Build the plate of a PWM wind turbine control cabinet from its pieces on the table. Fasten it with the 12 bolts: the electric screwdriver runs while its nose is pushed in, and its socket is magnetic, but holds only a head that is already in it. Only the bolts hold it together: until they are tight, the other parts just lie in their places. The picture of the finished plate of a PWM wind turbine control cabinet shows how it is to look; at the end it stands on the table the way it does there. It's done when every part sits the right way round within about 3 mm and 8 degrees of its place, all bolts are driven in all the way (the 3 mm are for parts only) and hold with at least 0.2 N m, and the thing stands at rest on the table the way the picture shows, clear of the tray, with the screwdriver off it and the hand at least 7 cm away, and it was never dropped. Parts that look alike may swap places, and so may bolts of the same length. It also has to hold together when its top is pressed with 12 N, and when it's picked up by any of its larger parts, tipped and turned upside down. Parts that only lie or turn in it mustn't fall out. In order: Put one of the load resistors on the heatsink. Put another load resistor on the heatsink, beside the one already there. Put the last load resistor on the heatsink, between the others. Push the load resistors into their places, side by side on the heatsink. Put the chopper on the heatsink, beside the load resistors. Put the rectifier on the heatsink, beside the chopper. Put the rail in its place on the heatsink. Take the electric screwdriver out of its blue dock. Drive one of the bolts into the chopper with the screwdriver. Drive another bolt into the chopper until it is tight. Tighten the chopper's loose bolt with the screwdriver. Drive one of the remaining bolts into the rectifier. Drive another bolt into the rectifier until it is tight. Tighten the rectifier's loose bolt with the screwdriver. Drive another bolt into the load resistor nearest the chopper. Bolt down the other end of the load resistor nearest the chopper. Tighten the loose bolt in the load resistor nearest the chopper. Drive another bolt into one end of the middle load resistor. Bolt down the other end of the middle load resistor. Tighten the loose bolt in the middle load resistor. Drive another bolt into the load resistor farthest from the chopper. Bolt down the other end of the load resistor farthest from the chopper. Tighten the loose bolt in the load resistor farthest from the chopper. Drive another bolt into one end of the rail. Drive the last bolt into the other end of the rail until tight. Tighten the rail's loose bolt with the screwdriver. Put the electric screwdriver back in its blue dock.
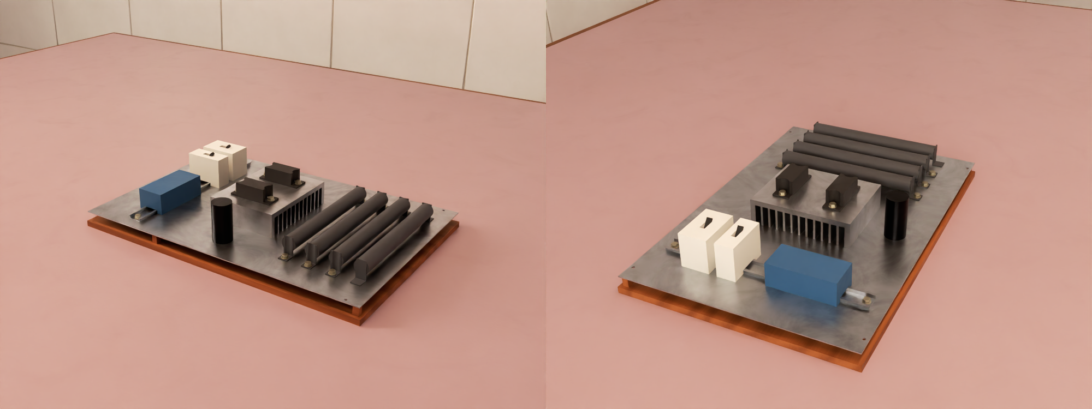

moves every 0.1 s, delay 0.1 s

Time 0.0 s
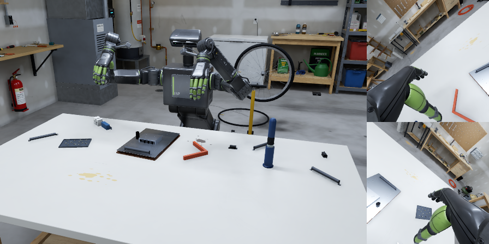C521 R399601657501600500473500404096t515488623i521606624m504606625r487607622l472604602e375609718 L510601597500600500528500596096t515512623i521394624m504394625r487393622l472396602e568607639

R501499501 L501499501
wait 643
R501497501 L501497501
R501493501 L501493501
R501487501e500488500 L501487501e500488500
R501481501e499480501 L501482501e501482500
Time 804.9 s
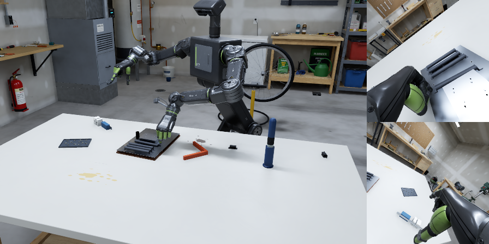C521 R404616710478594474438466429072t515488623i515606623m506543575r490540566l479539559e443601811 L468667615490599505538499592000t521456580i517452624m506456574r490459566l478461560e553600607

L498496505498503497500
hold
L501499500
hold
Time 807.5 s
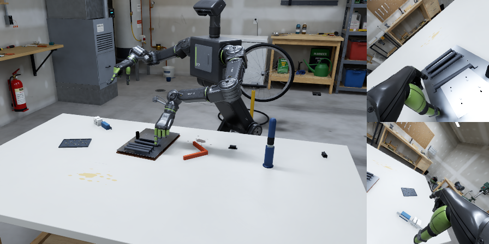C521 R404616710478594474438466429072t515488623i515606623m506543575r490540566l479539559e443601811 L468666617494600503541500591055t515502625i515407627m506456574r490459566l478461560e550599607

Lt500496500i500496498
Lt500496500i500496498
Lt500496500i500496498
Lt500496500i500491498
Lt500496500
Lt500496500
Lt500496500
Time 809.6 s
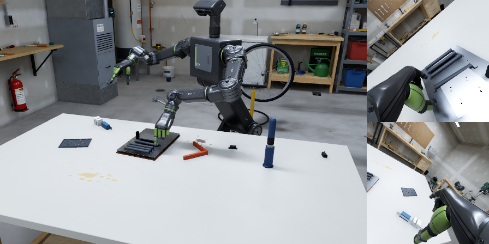C521 R404616710478594474438466429072t515488623i515606623m506543575r490540566l479539559e443601811 L468666617494600503541500591034t515481624i515407627m506456573r490459564l479461558e550599607

Lt501492498i501509499m500500497r500500497
Lt500495499i500506499m500500497r500500497l500500498
Lt500495499i500504498m500500497r500500497l500500498
Lt501479496i501520494m500500497l500500498
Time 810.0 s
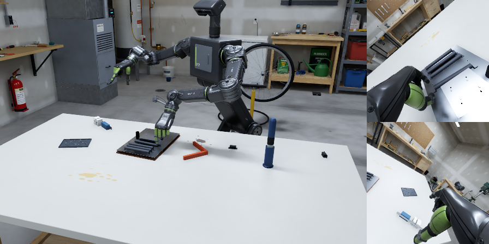C521 R404616710478594474438466429072t515488623i515606623m506543575r490540566l479539559e443601811 L468666617494600503541500591014t516468622i516422628m506456569r491460561l479461555e550599607

Lm500500497r500499497l500499498
Li501512496m500500497l500499498
Lt500494499m500499497r499499498
Li500503499r499499499l500499499
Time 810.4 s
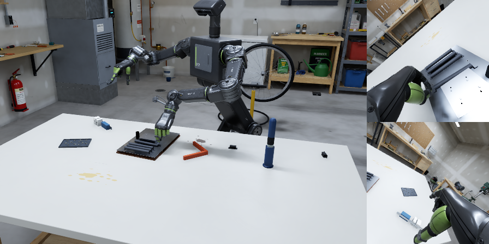C521 R404616710478594474438466429072t515488623i515606623m506543575r490540566l479539559e443601811 L468666617494600503541500591000t517450619i517439623m506456565r491459557l479460552e550599607

Lt500495499i501505499r499499499
Lt500494499r500498499l500499499
Li501506499
Lt500494498i500507498l500499500
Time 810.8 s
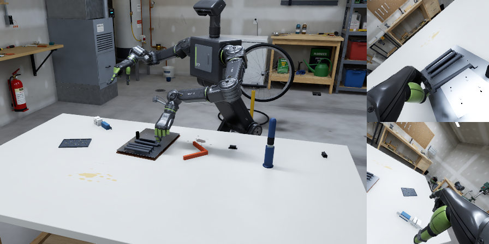C521 R404616710478594474438466429072t515488623i515606623m506543575r490540566l479539559e443601811 L468666617494600503541500591000t516449620i517438623m506455563r490458556l478459551e550599607

Lt501493498i501509498
hold
Lt500493497i501510497
Lt500492497
hold
hold
Lt501492496i502511497
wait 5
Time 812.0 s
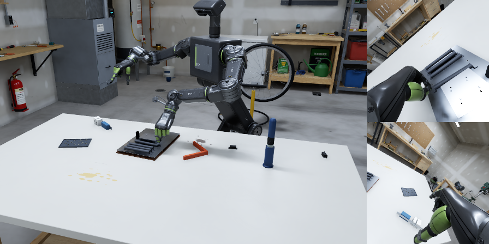C521 R404616710478594474438466429072t515488623i515606623m506543575r490540566l479539559e443601811 L468666617494600503541500591000t516447621i516438624m506455563r490457556l478458551e550599607

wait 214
L501499501
L502501503497500501500e496500500
L503503505493500503500
L504503507490499505500
L504504507489499505500
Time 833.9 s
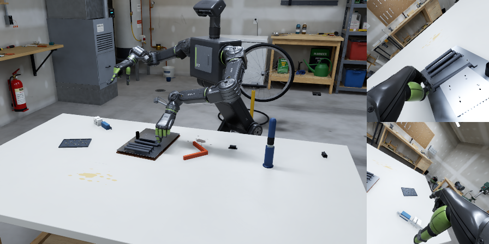C521 R404616710478594474438466429072t515488623i515606623m506543575r490540566l479539559e442601811 L468667618491600496541507591000t516447621i516438624m506455563r490457556l478458551e549600607

L504506506490499504500
L503507505493500504500
L502505503496500502500
L502504501
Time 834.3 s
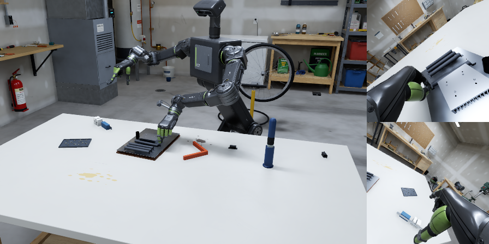C521 R404616710478594474438466429072t515488623i515606623m506543575r490540566l479539559e442601811 L469670620485597484539521589000t516447621i516438624m506455563r490457556l478458551e548604610

L501503500
L501502500
L501502500
hold
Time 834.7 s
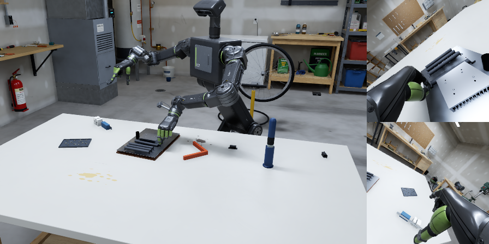C521 R404616710478594474438466429072t515488623i515606623m506543575r490540566l479539559e442601811 L469671620485597483539522589000t516447621i516438624m506455563r490457556l478458551e547605610

L501500500
Lt500496499i501506498
Lt500501501i500501499m500500502r500501502l501501501
Lm500501504r500501503l501501502
Lm500501504r500501503l501501503
L501499500500500501500t500499499i500504499r500501502
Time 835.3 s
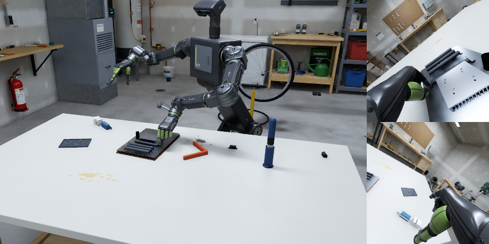C521 R404616710478594474438466429072t515488623i515606623m506543575r490540566l479539559e442601811 L469672620485597483539522589000t516449622i516436624m506456565r490458558l479459553e547605610

Lt500498499i500505499
Lt500497498i501506499
Lt500495498i501507498m500499499r500500499l500500499
Lt500494498i501508498
Lt500498500i500503499r500499499
Lt500500501i500501500m500500501r499500500l500500501
Lt500499500m500501502r500500501
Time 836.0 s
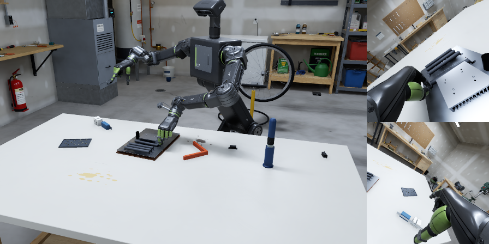C521 R404616710478594474438466429072t515488623i515606623m506543575r490540566l479539559e442601811 L469672619485597483539522589000t516449623i516437624m506456566r490458559l478459553e548606610

Lt500499499i500503499
Lt500498498i500505499m500500501
Lt500497498i501506499
Lt500495498i501507498m500499499r500500499l501500499
Lt500498500i500502499l501500500
Lm500500501r500500501
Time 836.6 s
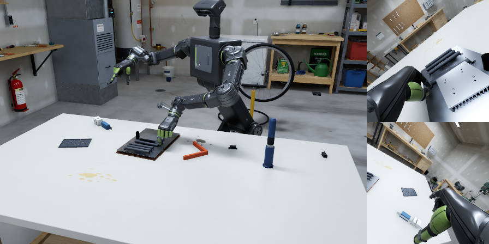C521 R404616710478594474438466429072t515488623i515606623m506543575r490540566l479539559e442601811 L469672619485597483539522589000t515449622i516438624m506456567r490458559l479459554e548606610

hold
Li501503499
Lt501497498i501505499
Lt501496498i501506499m500500499r500500499
Lt501495497i501507498l500500499
Lt500496499i500505499m500500498r500500498
Lt500499500i500501499m500499500r500500499
Lm500500501r500500501l500500501
Lm500500502
Li500504500
Lt500497498i500505499
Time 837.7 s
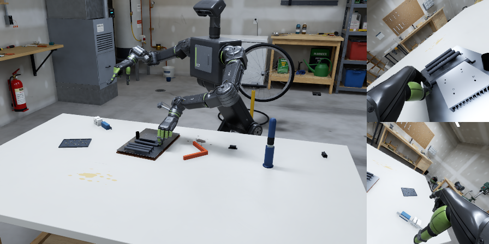C521 R404616710478594474438466429072t515488623i515606623m506543575r490540566l479539559e442601811 L469672620485597483539522589000t516450622i516437624m507456568r490458560l479459554e548606610

Lt500496498i501506499m500500499r500500499
Lt500497499i501503499l500500499
Lt500498500i500502499l501500500
Lm500500501r500500501l500500501
Lt500499499
Lt501498498i501504499
Lt501497498i501505499m500500499r500500499l500500499
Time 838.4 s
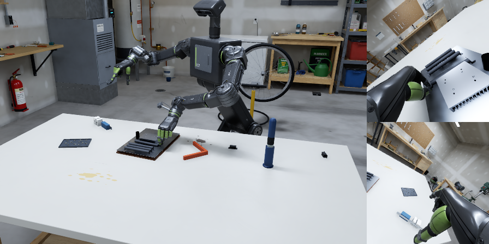C521 R404616710478594474438466429072t515488623i515606623m506543575r490540566l479539559e442601811 L469672619485597483539522589000t515450622i515437624m507456568r490458560l478459555e548606610

Lt500496498i501506498
Lt500495499i501505499
Lt500498501i500501500
Lt500498500m500500501r500500501l501500501
Li500502499
